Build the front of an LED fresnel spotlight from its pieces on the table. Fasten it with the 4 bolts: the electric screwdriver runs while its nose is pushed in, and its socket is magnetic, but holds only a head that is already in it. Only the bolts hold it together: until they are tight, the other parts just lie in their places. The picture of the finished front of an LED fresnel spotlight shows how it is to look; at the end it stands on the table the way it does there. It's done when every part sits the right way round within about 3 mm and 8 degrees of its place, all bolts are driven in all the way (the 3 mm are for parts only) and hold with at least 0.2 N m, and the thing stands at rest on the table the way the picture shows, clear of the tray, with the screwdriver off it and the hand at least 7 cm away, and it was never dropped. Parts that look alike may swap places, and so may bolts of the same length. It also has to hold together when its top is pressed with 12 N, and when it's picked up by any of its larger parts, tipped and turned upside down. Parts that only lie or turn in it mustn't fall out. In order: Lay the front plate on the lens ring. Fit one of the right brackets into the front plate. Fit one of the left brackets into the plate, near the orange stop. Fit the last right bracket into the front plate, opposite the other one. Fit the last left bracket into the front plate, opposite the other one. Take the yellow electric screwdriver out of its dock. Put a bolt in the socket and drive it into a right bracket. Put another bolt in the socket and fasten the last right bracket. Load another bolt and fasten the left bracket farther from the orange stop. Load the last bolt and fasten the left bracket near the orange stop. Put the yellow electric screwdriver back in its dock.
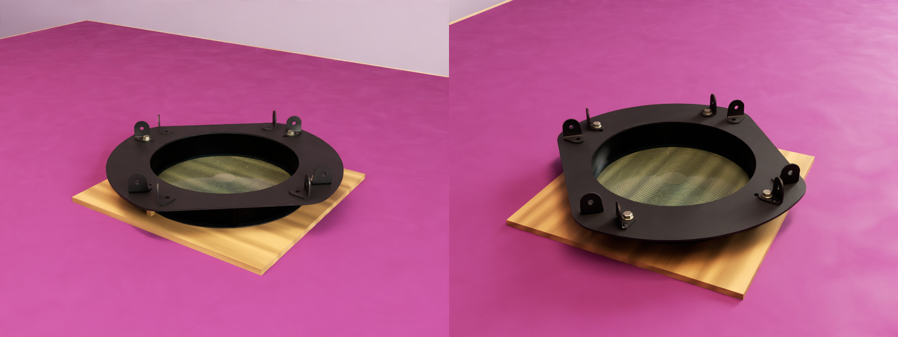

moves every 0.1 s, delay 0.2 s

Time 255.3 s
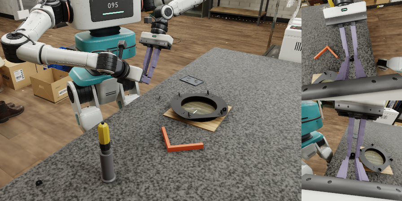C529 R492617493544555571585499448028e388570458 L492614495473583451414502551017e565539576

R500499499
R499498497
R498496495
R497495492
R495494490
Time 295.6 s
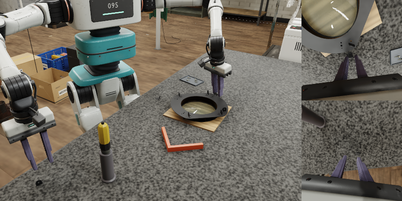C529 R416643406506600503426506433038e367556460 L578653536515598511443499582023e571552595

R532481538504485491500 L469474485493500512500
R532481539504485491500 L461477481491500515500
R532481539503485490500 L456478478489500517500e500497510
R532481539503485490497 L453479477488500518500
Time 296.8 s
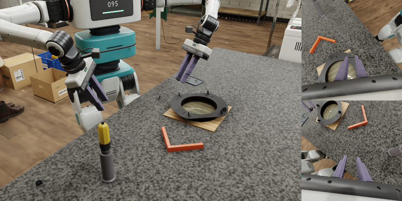C529 R458618457539589525491530405034e361552463 L522625509448579467444497583023e571555603

R531480540499487488497 L450489475487500519500
R532481540498488488500 L454491477487500519500
R531483538498489488500 L461494481488500517500
R529485533498490489500 L469496485491499513500
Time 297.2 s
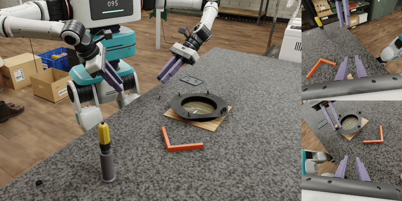C529 R472610474548582531514528405028e365552461 L501619498429554455445497584023e570564598

R525491528499492491500 L478498490494499509500e498518493
R521498521499494493500e515500496 L487498495496500506500
R516504514 L494499498
R511506508500499498500
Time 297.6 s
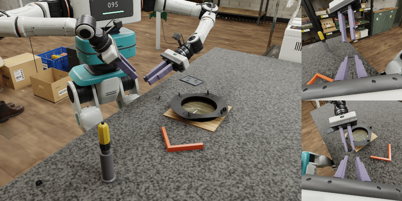C529 R483606486555576536529522407028e372553459 L491618493422538450445498584023e569572595

R506508505
R503504501
hold
hold
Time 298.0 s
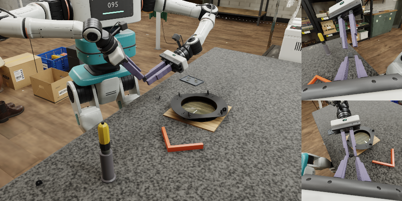C529 R486609488555575536531522407028e375553458 L491618493422537450445498584023e569572595

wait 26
R500501500500500500497
R501501501
R502501501
R503502502
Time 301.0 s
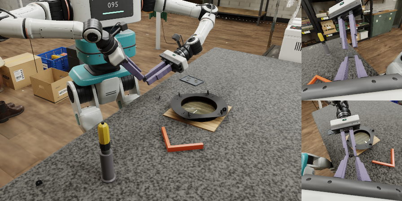C529 R487609489556575536531522407025e375553458 L491618493422537450445498584023e569572595

R505504503
R506506504500501500500
R507506504
R506505504
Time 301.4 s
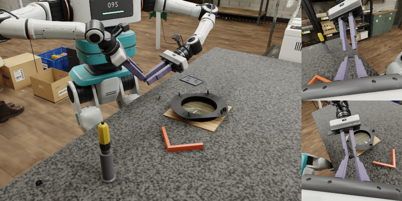C529 R489610490556575536530522407025e377553458 L491618493422537450445498584023e569572595

R505505502
R503504501
R502502500
R501501500
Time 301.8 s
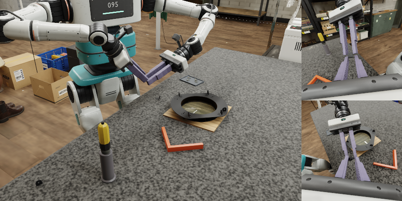C529 R491612491556575536530522407025e380554457 L491618493422537450445498584023e569572595

hold
hold
R500500500500500500497
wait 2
R500500500500500500497
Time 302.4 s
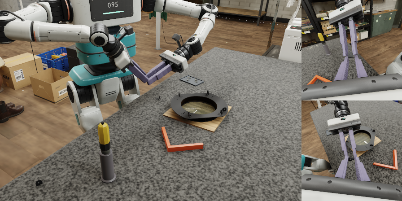C529 R491613491556575536530522407025e380554457 L491618493422537450445498584023e569572595

hold
R500500500500500500497
hold
R500500500500500500497
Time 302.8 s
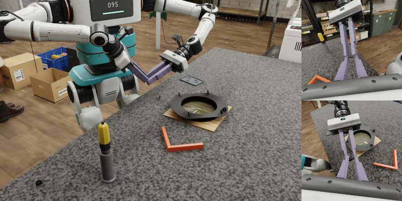C529 R491613491556575536530522407017e380554457 L491618493422537450445498584023e569572595

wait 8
L500500500500500500514
L500500500500500500508
hold
hold
hold
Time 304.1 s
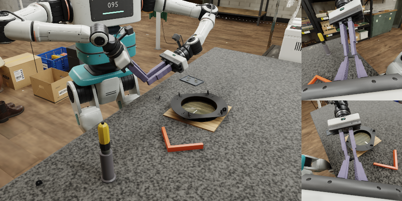C529 R491613491556575536530522407017e380554457 L491618493422537450445498584031e569572595

L501500501
L502499502
L505498504
L508496506
L509496507
